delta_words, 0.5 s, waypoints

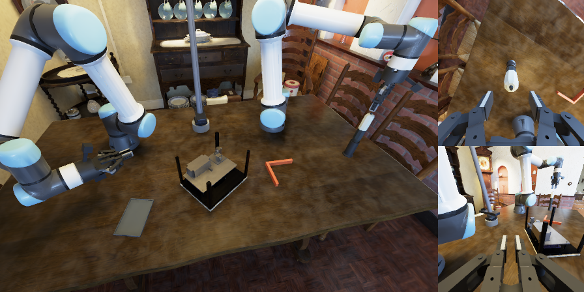R -349 500 527, 74 8 66, 67 0 -75, 13. L 652 401 726, 0 100 0, -75 0 -66, 61. Camera 1446, 0 66 76, 100 0 0

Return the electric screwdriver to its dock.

done
